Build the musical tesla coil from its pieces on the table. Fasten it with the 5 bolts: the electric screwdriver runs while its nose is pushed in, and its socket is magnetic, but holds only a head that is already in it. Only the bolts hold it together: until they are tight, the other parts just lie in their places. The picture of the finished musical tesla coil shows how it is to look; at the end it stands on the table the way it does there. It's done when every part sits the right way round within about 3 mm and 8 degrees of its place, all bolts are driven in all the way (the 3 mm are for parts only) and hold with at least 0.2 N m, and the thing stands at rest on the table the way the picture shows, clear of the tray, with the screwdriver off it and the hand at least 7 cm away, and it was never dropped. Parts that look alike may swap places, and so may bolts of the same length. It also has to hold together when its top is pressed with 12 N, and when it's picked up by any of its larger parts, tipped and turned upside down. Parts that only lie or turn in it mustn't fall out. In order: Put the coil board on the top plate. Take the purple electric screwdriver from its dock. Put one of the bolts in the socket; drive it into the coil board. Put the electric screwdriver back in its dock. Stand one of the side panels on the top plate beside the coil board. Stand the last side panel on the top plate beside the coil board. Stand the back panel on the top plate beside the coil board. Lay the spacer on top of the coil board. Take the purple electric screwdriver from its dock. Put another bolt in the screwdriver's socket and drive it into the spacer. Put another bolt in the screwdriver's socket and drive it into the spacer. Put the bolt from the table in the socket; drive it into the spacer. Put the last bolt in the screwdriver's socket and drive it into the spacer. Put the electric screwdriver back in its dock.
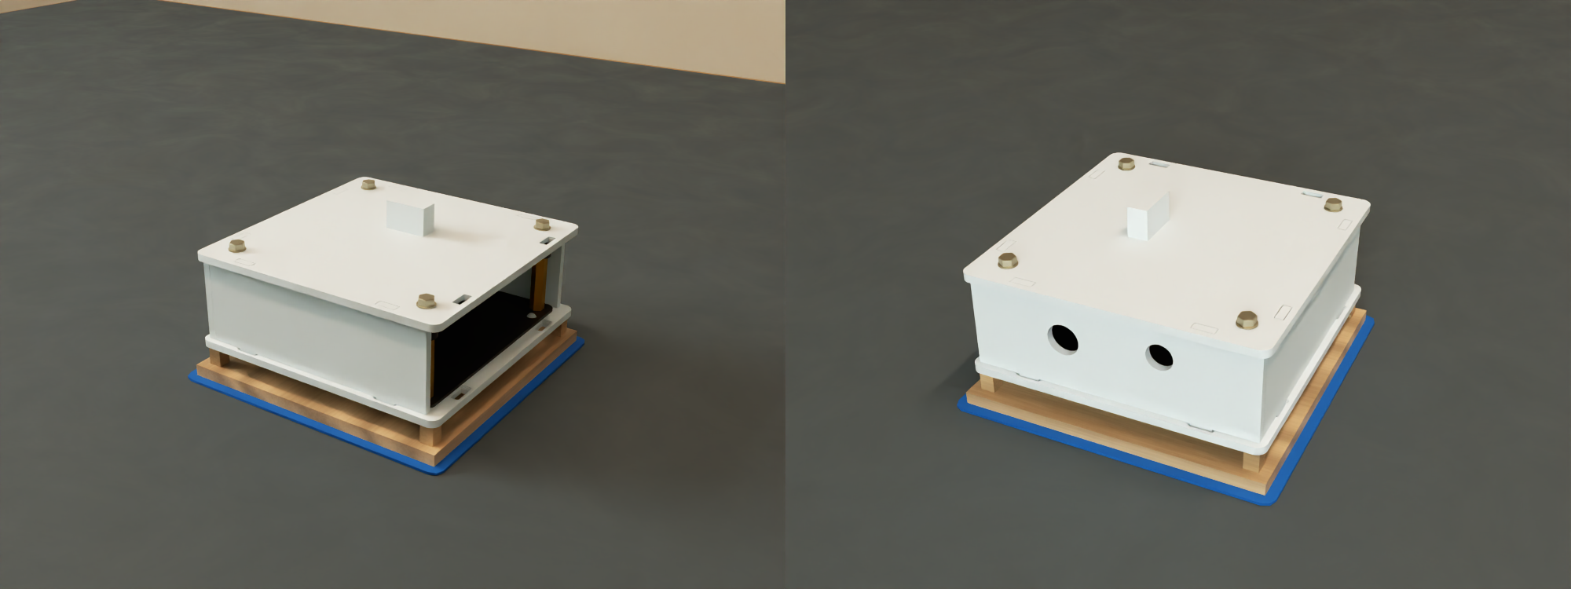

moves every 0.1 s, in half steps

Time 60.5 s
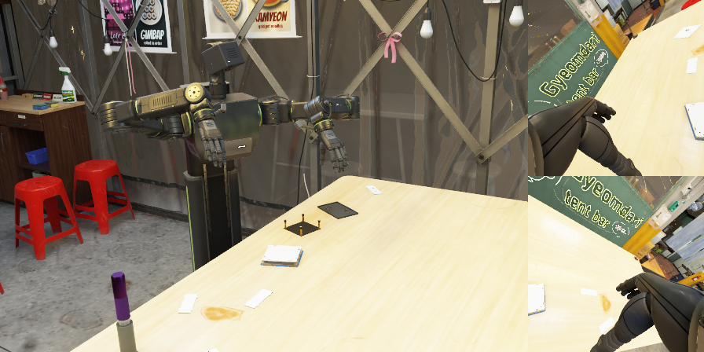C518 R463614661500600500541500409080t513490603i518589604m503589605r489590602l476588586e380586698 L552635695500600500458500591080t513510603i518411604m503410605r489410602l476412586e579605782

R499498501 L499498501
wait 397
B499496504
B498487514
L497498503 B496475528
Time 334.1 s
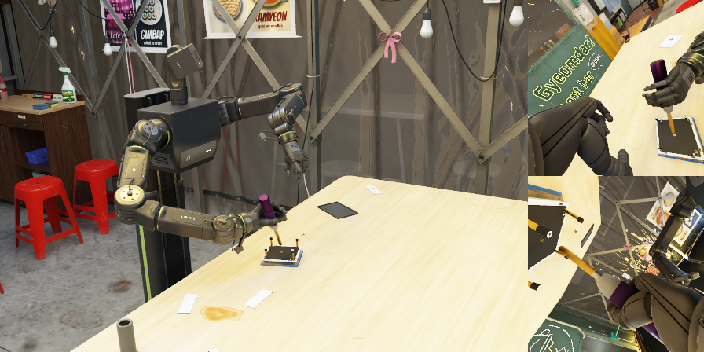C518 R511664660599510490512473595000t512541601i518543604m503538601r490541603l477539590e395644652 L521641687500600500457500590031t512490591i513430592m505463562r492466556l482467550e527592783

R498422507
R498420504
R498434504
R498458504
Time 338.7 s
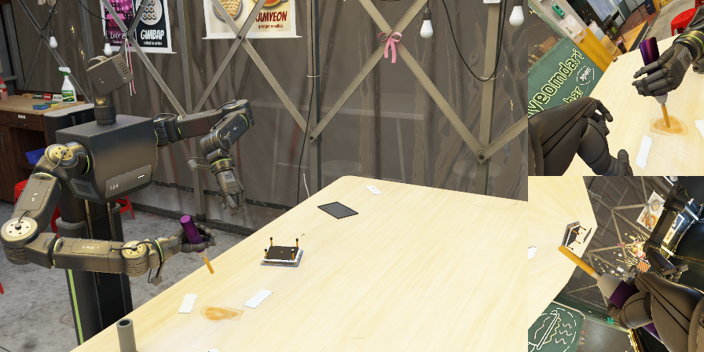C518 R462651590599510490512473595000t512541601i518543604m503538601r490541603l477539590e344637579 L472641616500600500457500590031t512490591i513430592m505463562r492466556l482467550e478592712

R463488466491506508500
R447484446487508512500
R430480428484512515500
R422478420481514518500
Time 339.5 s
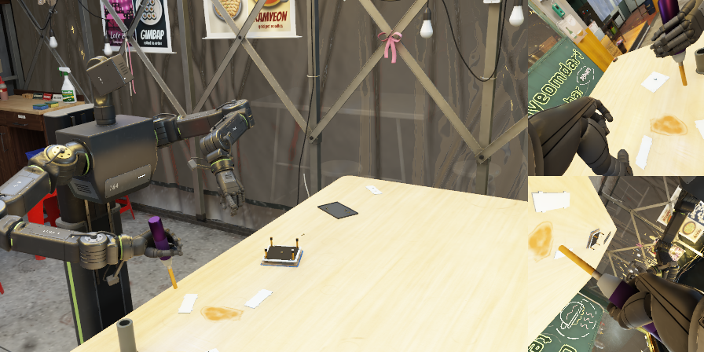C518 R442646568594522475527492596000t512541601i518543604m503538601r490541603l477539590e325622577 L472641616500600500457500590031t512490591i513430592m505463562r492466556l482467550e478592712

R414476414481514518500
R411476411480516519500
R414478414480514519500
R419478419481514518500
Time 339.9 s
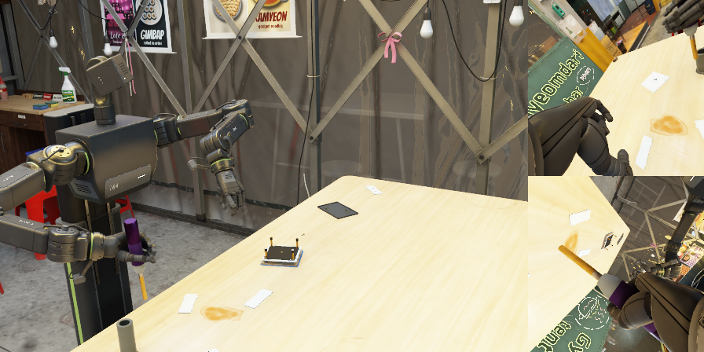C518 R428643554590528465534506594000t512541601i518543604m503538601r490541603l477539590e316615580 L472641616500600500457500590031t512490591i513430592m505463562r492466556l482467550e478593712

R437482436485512514500
R455486457490508510500
R474492478493506507500
hold
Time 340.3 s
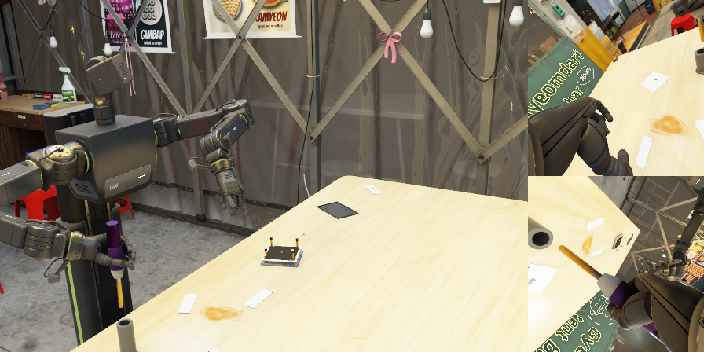C518 R419641544586530459539514591000t512541601i518543604m503538601r490541603l477539590e312613582 L472641616500600500457500590031t512490591i513430592m505463562r492466556l482467550e478593712

R496496498
hold
R499496501501500501500
hold
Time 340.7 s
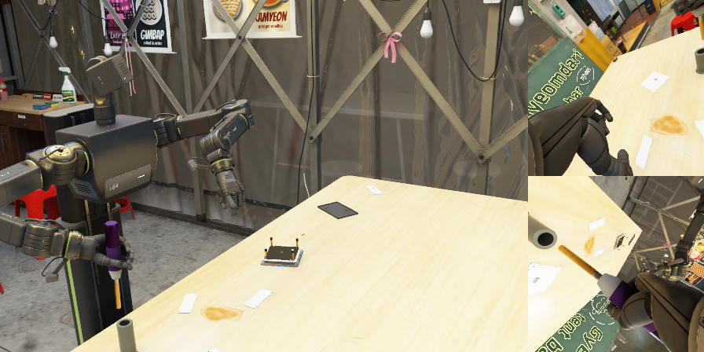C518 R419641544585531458539515591000t512541601i518543604m503538601r490541603l477539590e312612582 L472641616500600500457500590031t512490591i513430592m505463562r492466556l482467550e478593712

hold
Rt509525485
hold
hold
R498498504
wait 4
R498500504500500500500
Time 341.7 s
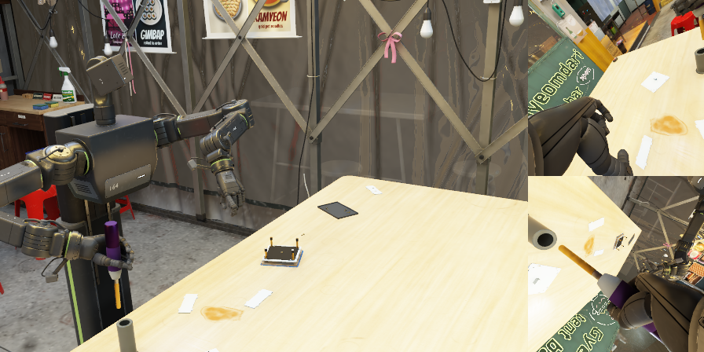C518 R419641544585531458539515591000t512541601i518543604m503538601r490541603l477539590e312612582 L472641616500600500457500590031t512490591i513430592m505463562r492466556l482467550e478593712

R500506506499500499500
R503518506497500497500
R503532506497500494500
R503542506496500493500
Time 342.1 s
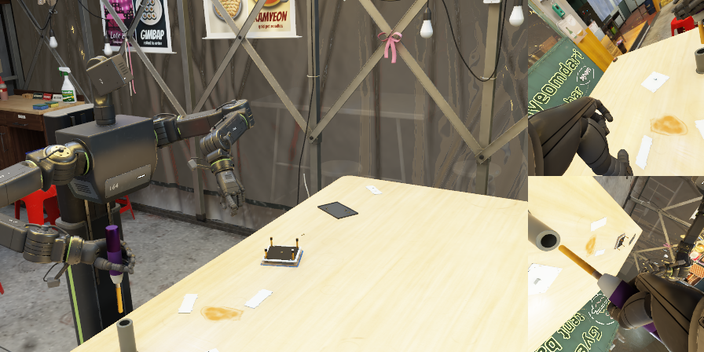C518 R419645544586529458539515591000t512541601i518543604m503538601r490541603l477539590e312613582 L472641616500600500457500590031t512490591i513430592m505463562r492466556l482467550e478593712

R503546506
R501544504497500497500
R500540506
R498540504
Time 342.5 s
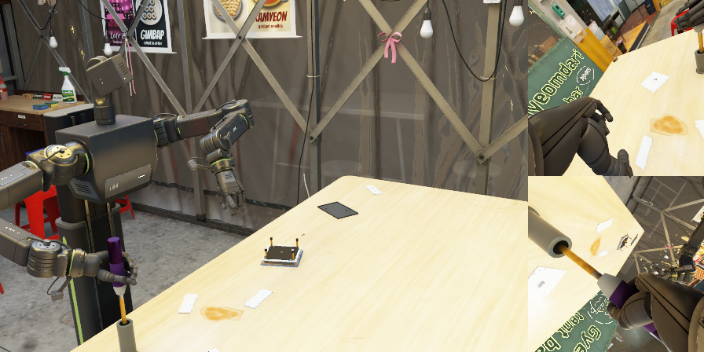C518 R420652544587526458540515591000t512541601i518543604m503538601r490541603l477539590e314615581 L472641616500600500457500590031t512490591i513430592m505463562r492466556l482467550e478593712

R500544506500500500500
R501552504
R501560504
R500562503
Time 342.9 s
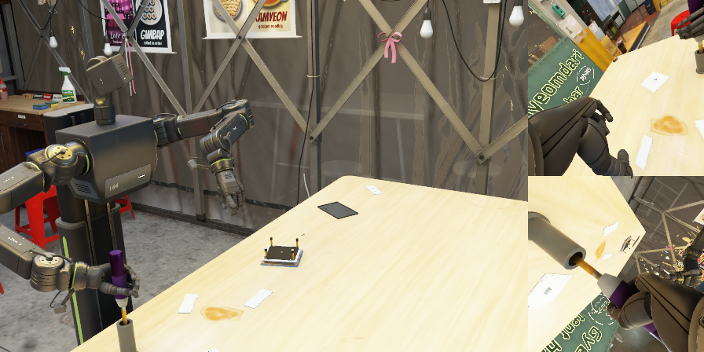C518 R420661544587526458540515591000t512541601i518543604m503538601r490541603l477539590e315618581 L472641616500600500457500590031t512490591i513430592m505463562r492466556l482467550e478593712

R497562506
R496554504
R496542504
R497526503
